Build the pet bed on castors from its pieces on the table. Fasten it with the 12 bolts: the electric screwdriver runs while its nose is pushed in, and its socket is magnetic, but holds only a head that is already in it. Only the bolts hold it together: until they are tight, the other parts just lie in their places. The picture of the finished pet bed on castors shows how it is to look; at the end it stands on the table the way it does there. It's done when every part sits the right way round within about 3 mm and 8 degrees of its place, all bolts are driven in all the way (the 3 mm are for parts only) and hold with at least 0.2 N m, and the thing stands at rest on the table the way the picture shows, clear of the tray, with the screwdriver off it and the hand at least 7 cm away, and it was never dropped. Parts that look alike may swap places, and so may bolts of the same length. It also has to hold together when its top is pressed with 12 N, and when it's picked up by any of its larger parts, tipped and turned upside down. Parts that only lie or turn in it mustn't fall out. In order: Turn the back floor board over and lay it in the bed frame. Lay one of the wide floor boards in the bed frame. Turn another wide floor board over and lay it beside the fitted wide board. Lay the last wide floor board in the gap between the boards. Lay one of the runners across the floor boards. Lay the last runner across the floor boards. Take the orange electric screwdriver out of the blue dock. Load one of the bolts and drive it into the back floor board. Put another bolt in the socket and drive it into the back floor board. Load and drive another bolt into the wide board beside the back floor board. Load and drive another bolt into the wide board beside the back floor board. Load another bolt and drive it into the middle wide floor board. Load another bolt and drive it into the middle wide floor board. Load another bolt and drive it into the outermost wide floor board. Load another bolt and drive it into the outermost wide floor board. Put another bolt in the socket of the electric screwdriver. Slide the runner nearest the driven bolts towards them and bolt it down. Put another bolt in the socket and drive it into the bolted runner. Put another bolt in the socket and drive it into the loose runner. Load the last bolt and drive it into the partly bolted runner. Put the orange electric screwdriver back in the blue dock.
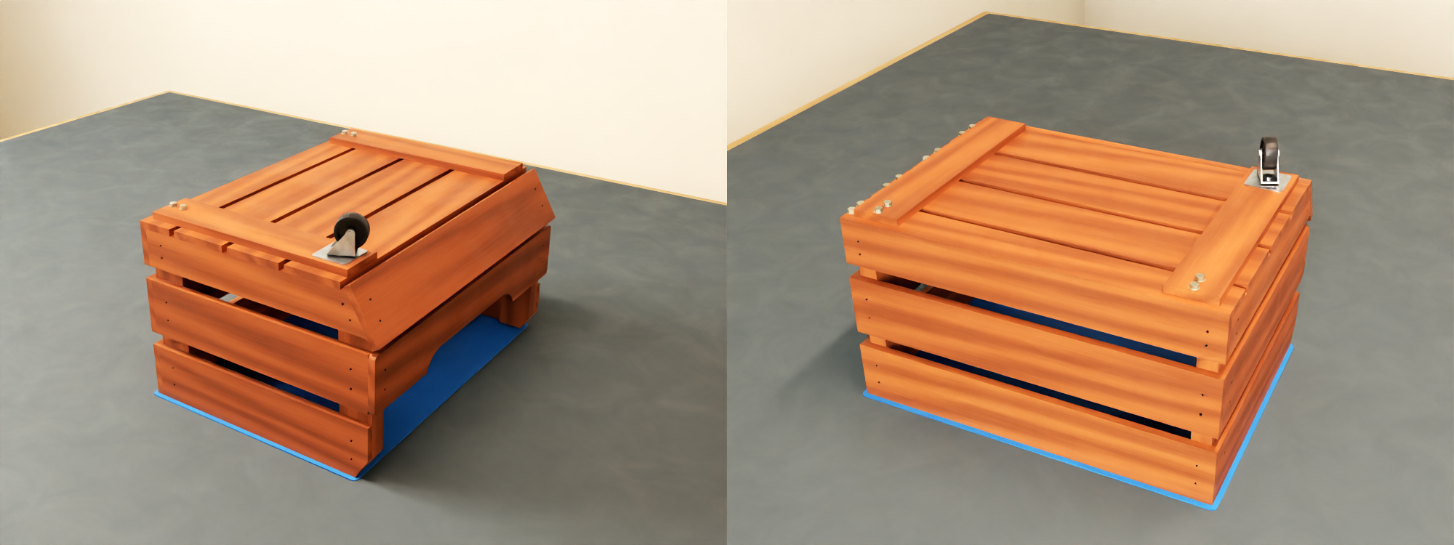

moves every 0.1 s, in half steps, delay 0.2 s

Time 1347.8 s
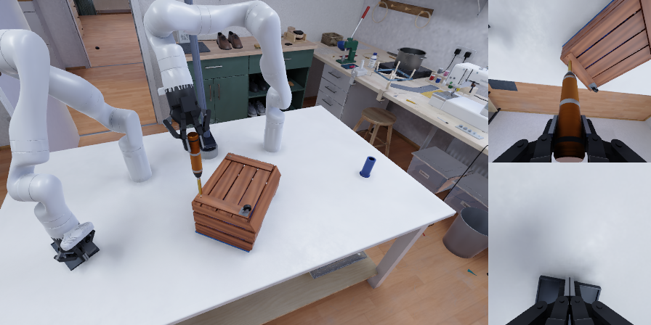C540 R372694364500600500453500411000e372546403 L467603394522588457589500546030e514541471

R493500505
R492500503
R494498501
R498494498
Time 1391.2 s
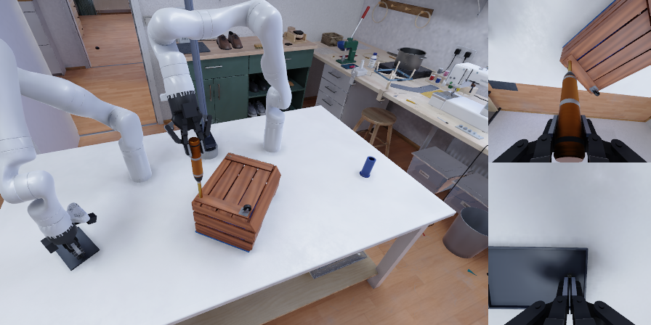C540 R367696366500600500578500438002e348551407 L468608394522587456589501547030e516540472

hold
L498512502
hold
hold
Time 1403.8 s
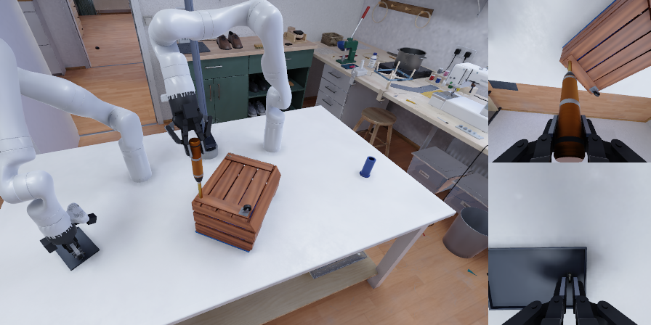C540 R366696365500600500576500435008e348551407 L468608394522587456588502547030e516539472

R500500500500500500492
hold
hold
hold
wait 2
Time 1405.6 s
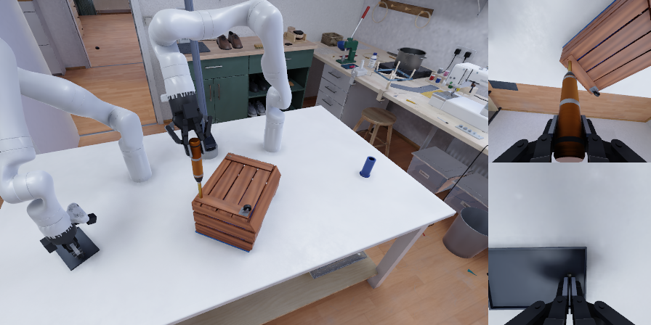C540 R366696365500600500576500435002e348551407 L468608394522587456588502547030e516539472

hold
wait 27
R502496500
R504490501
R508482501501502496500
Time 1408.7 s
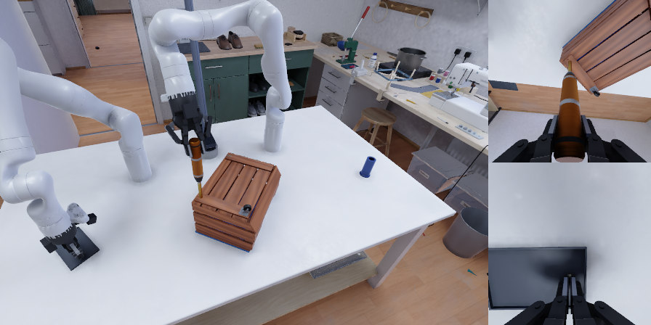C540 R366696366500600500576500435002e348551407 L468608394522587456588501547030e516539472

R523474509504506487500
R545466519509508479500
R568462528514512468500
R586460530519516459500
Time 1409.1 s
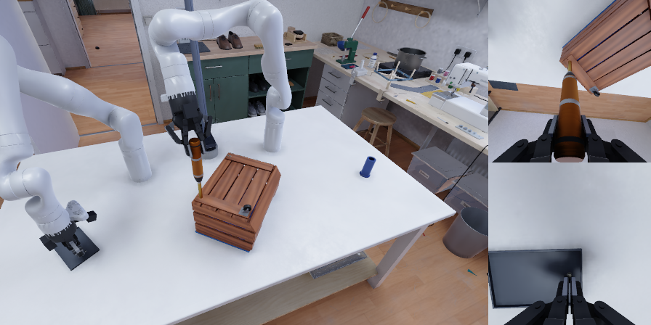C540 R370691367506600502574497433002e344549411 L468608394522587456588502547030e516539472

R597460532522518453500
R601458532524516453500
R598458530526516452500
R598456526526516452500
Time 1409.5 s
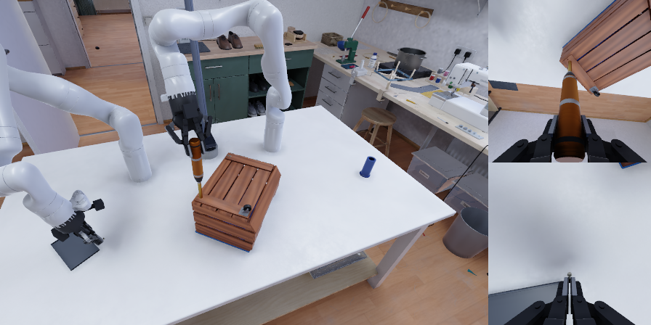C540 R389682373534593513564487424002e333555414 L468608394522587456588502547030e516539472

R598456526528516452500
R600456530531514454500
R599456534531512456500
R599452534531512456500
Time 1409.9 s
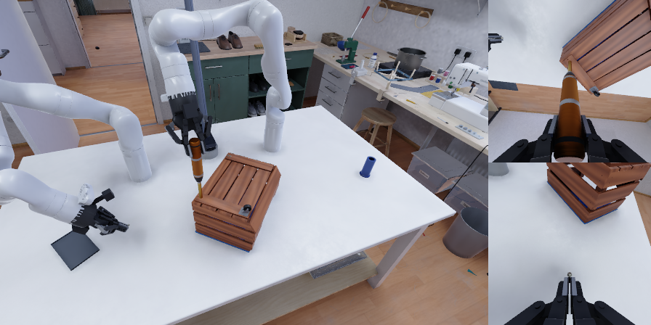C540 R410672379564573523550484415002e322567411 L468608394522587456589502547030e516539472

R599450536533510456500
R597450534533510456500
R591454531531508460500
R582460524530506464500
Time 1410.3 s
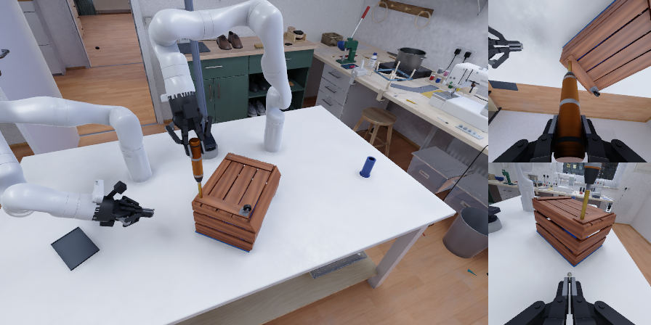C540 R431662386585543531539490408002e314585404 L468608394522587456589502547030e516539472

R563472518523502473500
R536484512512502484500
R517492506505502491500
hold
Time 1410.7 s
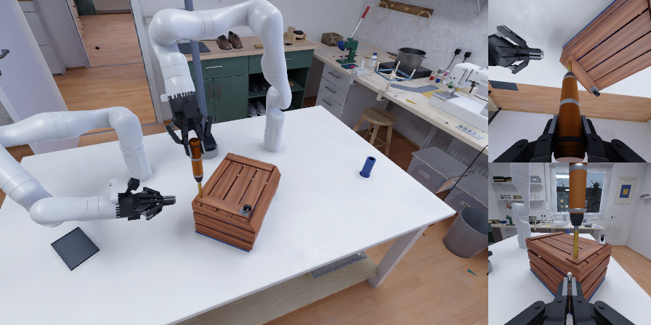C540 R445655391592519534535499406002e313600398 L468608394522587456589502547030e516539472

L500512502
hold
hold
hold
hold
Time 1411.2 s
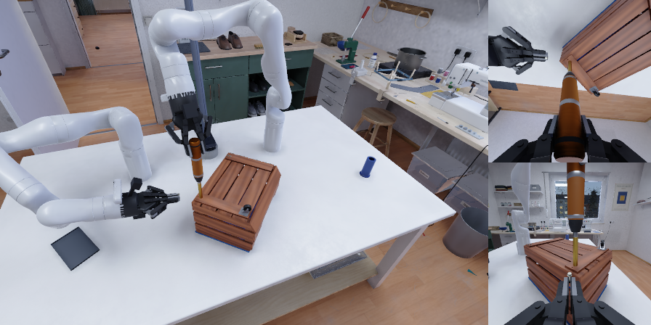C540 R447654391593515533534500406002e312604397 L468608394522587456588501547030e516539472

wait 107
L500510502
L500506500
L500498500
L500490500
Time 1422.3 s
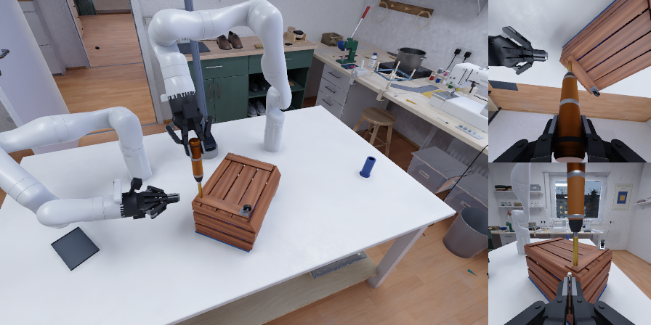C540 R447654391593515533534500406002e312604397 L468608394522587456588501547030e516540472

L498476500
L494460499
L479456497
L461462495
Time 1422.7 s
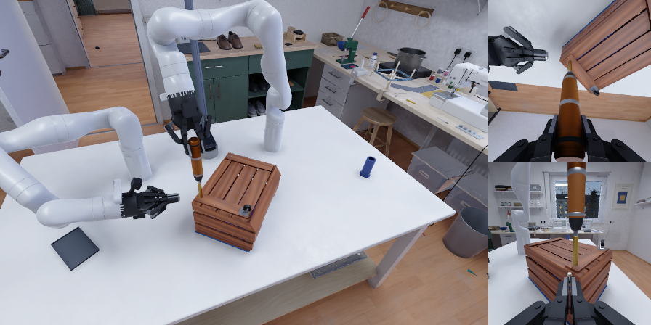C540 R447654391593515533534500406002e312604397 L467605394522587457589500547030e514540472

L447466494
L442474491
L448492488
L456504487
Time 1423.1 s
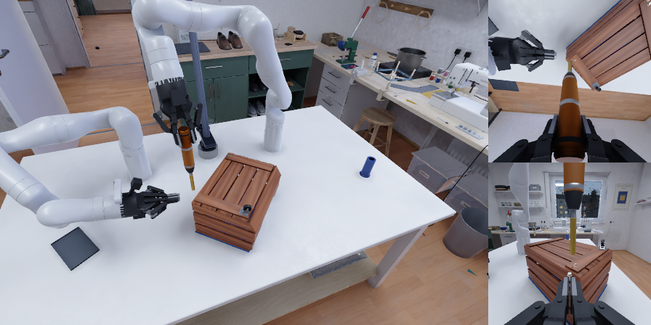C540 R447654391593515534534500406002e312604397 L459597393522588458589500546030e502547468

L469506492
L481506496
L492502497
hold
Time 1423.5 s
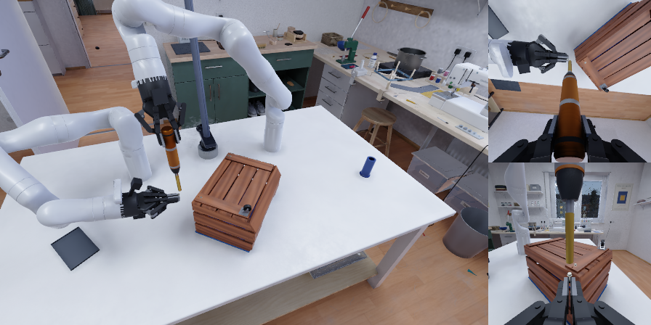C540 R447654391593515533534500406002e312604397 L451598391523588457588500547030e494554466

hold
hold
hold
hold
hold
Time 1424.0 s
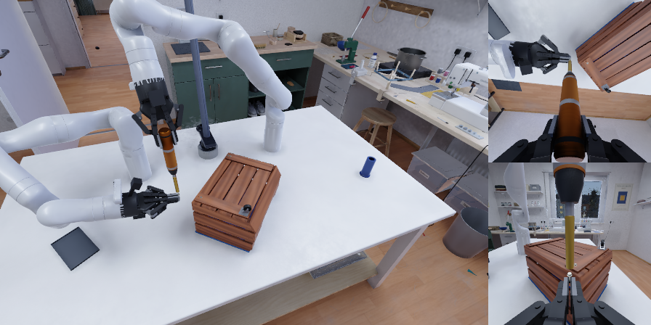C540 R447654391593515533534500406002e312604397 L450598391523588457589500547030e493554466

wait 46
L500500500
L502502502
L502504502
L502506502
L502508502
L500508500
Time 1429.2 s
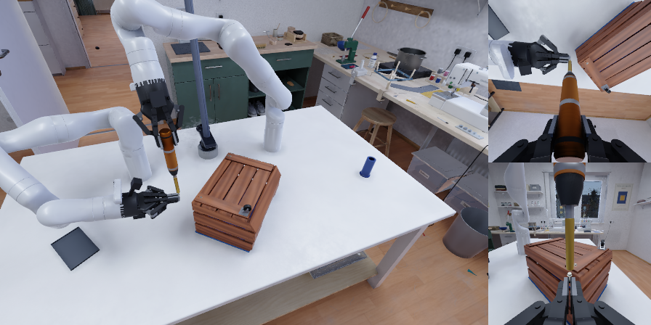C540 R447654391593515533534500406002e312604397 L450599391523587457589500546030e494553466

L500506500
L500508500
L500508500
L500510500
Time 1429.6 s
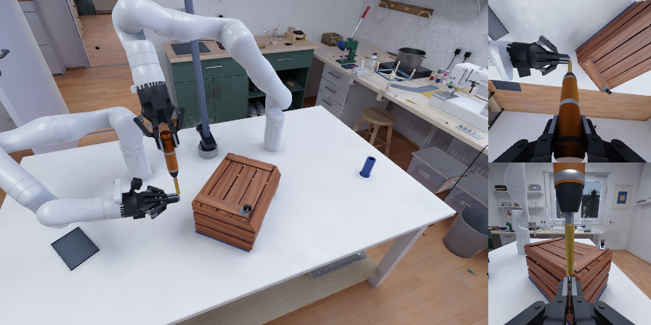C540 R447654391593515533534500406002e312604397 L450601391522587457589500546030e496552466

L500512502
L500512500
L498512500
L496510502
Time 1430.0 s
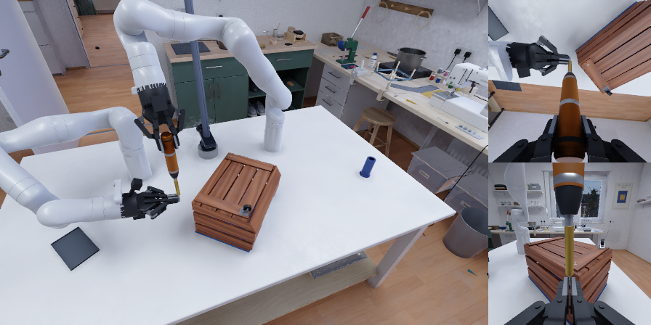C540 R447655391593516533534500406003e312603397 L450602391522587457588501547030e497552467

hold
hold
R500496500 L498506500
L500502498
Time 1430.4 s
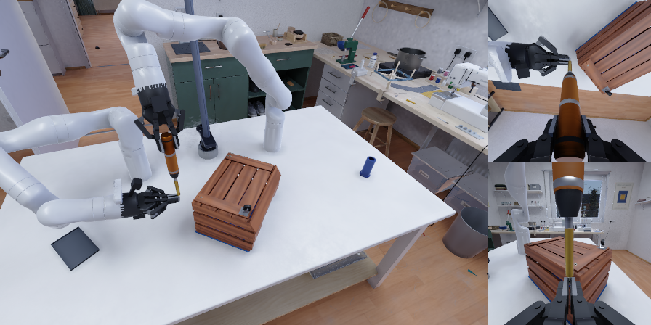C540 R447655391593516533534500406002e312603397 L450602392523587457588500547030e496552467

L500500498
hold
hold
hold
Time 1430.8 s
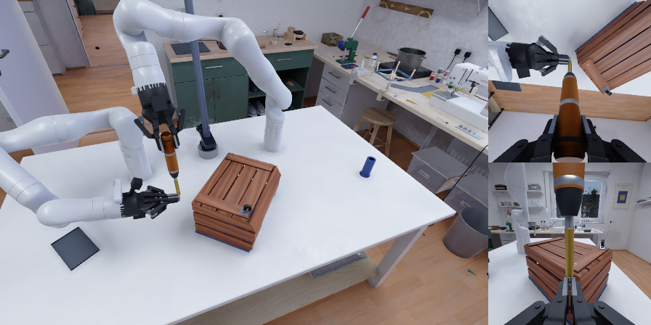C540 R447654391593515533534500406002e312603397 L450602391522588457588500547030e496552466

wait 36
L500504500
L498510500
L498512500
L498512502
L496510502
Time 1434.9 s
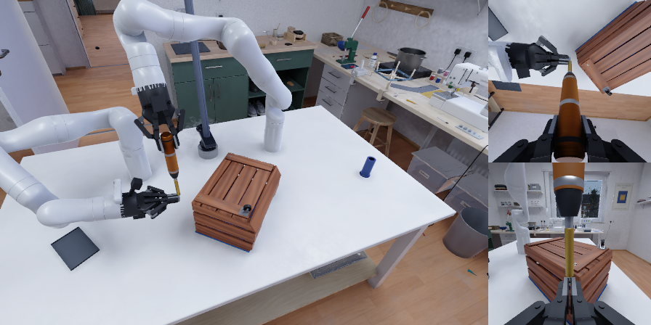C540 R447654391593515533534500406002e312603397 L450602391523587457588500547030e496552467

hold
L498504500
L500500498
L500496498
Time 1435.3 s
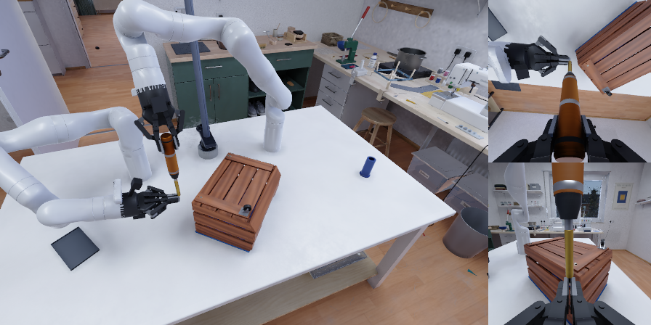C540 R447654391593515533534500406002e312603398 L450603392523587457588500547030e496552467

hold
hold
hold
hold
